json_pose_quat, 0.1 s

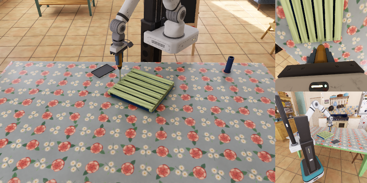R 70 -557 942, -2 0 -100, 22 -98 0, 29. Base. Camera 957 -1316 1672, -54 55 -64, 72 69 0
{"arm": {"position": [0.070, -0.557, 0.942], "rotation": [0.000, 0.994, 0.109, -0.008], "gripper": 0.029}, "base": [0.000, 0.000, 0.000]}

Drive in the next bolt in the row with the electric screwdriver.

{"arm": {"position": [0.070, -0.558, 0.945], "rotation": [0.000, 0.994, 0.108, -0.004], "gripper": 0.009}, "base": [0.000, 0.000, 0.001]}
